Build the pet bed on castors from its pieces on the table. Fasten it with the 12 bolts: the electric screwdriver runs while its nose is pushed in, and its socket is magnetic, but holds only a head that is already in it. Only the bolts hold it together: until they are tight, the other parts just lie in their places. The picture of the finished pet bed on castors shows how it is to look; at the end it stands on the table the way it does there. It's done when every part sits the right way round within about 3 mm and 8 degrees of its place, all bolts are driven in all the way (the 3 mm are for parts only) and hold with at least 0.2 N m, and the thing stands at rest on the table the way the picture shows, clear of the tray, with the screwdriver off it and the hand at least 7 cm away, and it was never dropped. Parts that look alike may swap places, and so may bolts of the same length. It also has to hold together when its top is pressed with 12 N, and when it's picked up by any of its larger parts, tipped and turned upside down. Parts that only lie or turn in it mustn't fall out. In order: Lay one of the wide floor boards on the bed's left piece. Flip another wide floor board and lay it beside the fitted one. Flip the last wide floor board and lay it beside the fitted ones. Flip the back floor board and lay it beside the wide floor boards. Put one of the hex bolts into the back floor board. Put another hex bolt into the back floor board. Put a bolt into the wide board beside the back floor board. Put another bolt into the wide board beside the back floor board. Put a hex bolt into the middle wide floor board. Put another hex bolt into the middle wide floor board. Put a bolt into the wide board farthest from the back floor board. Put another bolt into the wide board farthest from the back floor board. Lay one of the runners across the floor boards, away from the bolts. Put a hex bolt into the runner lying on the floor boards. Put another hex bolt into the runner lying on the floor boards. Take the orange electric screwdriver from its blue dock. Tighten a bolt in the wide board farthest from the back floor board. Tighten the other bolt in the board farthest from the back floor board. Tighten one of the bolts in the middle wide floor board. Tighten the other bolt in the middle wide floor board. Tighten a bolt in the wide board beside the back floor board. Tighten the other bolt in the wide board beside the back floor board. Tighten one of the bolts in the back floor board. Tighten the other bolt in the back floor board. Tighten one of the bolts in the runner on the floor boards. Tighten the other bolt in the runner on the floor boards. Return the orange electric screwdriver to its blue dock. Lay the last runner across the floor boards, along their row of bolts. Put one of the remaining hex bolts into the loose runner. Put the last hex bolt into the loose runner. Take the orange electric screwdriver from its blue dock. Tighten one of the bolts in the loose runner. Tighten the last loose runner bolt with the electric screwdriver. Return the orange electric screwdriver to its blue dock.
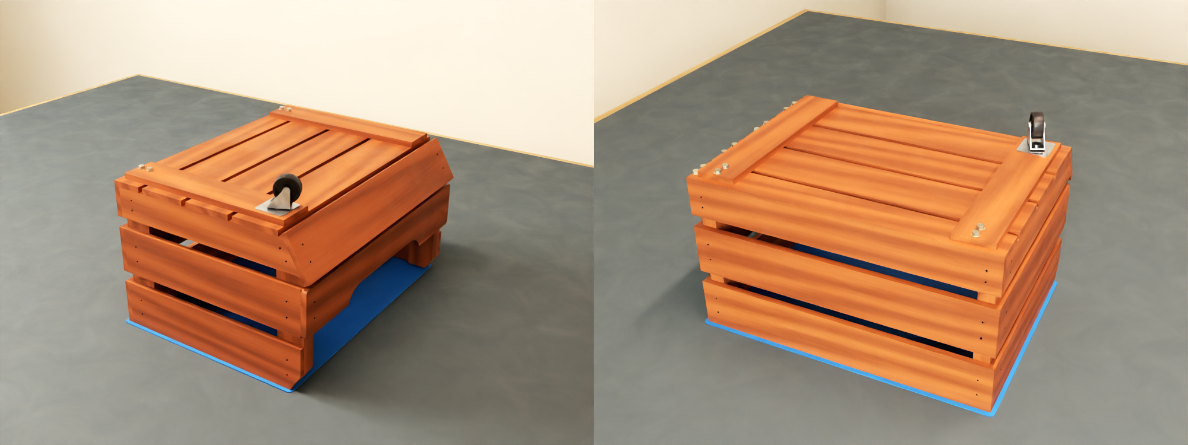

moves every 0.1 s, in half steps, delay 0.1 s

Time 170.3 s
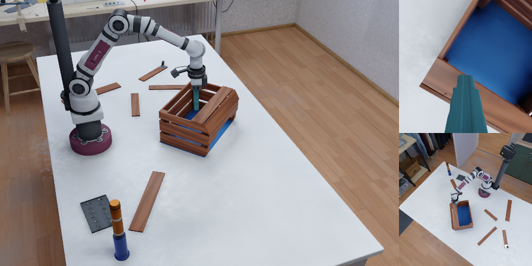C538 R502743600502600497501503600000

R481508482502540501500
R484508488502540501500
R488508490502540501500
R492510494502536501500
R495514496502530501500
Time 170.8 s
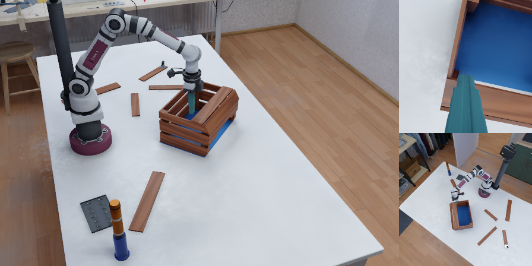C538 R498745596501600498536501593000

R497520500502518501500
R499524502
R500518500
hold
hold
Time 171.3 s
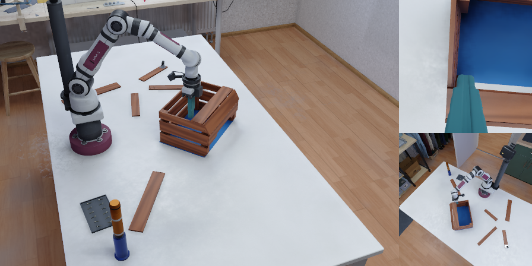C538 R498750596500600499546501589000

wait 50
R502500501
R503500500
R504500498
hold
R504500498
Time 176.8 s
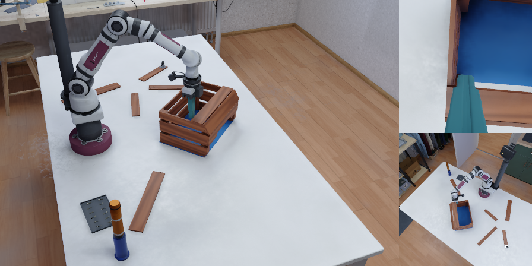C538 R498750596500600499546501589000

hold
R501500498
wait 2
R499500502
R498496503
R498486503
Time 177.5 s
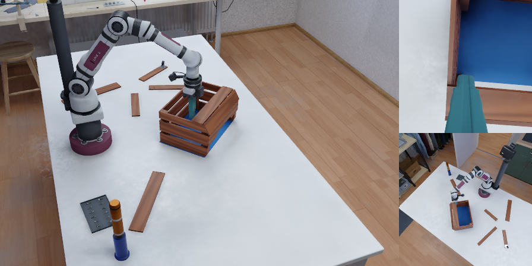C538 R499750596500600499546501589000

R499482502
hold
hold
R499500502
hold
hold
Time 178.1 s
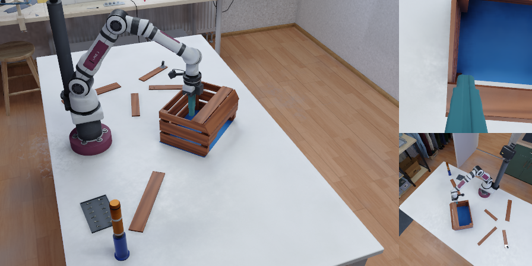C538 R498747596500600499546501589000

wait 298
R500498500
R498488503500494500500
R489480514500488500517
R472478542500480500500
R455482566500476500533
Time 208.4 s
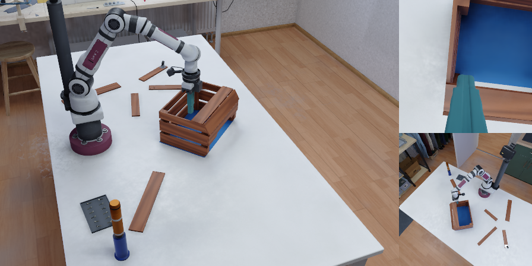C538 R496745598500600499541501591002

R441488581500476500500
R431494586502478501526
R430502585502480501500
R429506582502482501519
R426508579502484501500
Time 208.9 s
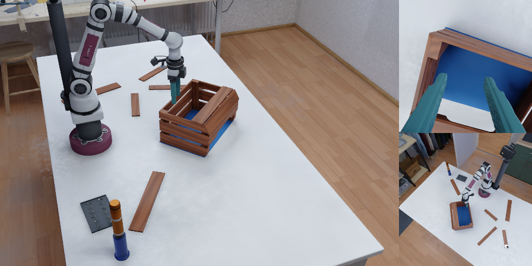C538 R480743619501600498522501597057

R422508578502484504500
R419512576502484504500
R419516573503484502500
R417518569502482501500
R415518568502482501500
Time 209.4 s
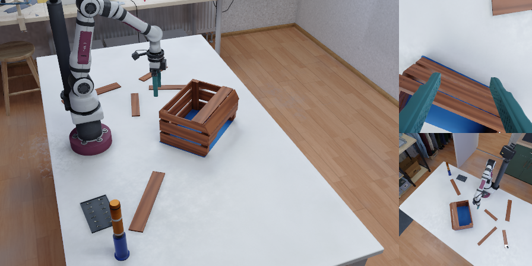C538 R460746638502600498508501600066

R415520568503482502500
R415522565503484502500
R416526566502482504500
R418528568502482504500
R418530570503482502500
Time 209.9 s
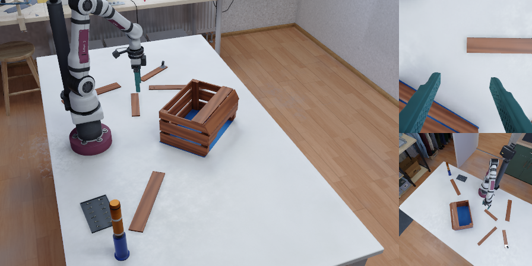C538 R436752656502600498491502600066

R417532572503482502500
R413532574503482502500
R413532574503482502500
R417534569505482504500
R418536568503482505500
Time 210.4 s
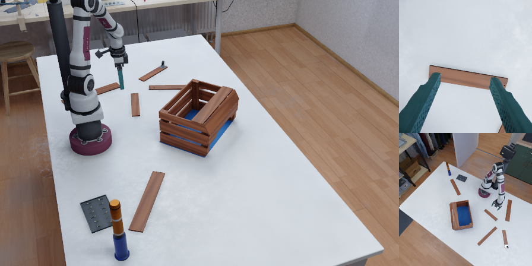C538 R414761674502600498475502597066

R418534568502482504500
R416534566502482504500
R413532564503482502500
R413532558503482502500
R412536555503480502500
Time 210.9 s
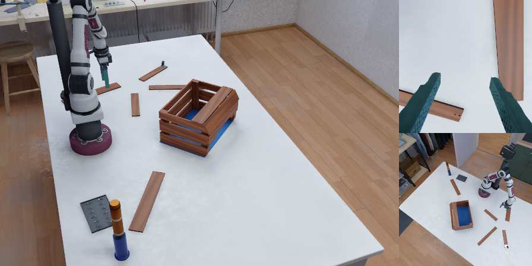C538 R395768688502600498461502592066

R416540551502478504500
R425544543502474504500
R441544529503474502500
R465542518503482502500
R487534507
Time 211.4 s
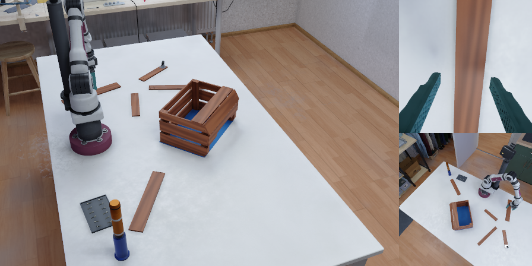C538 R376780698502600499443502582066

R498520503500496503500
R499506502502498501500
hold
R500500500
hold
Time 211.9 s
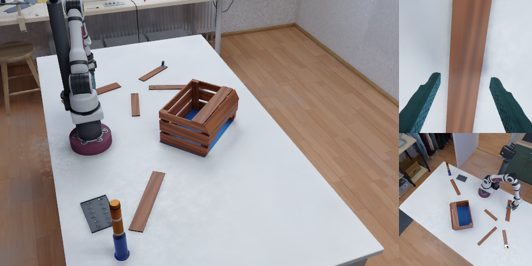C538 R375782698501600500441501581066

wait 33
R500506500497500498500
R500512500492500494500
R500516500489500491500
R502516501489500491500
R502516501
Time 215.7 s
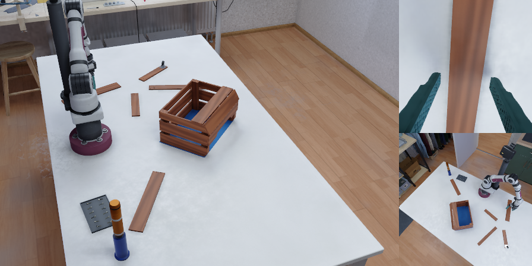C538 R375784698505600495441507581066

R500518500497500498500
R500514497
R498510499
R500506500
hold
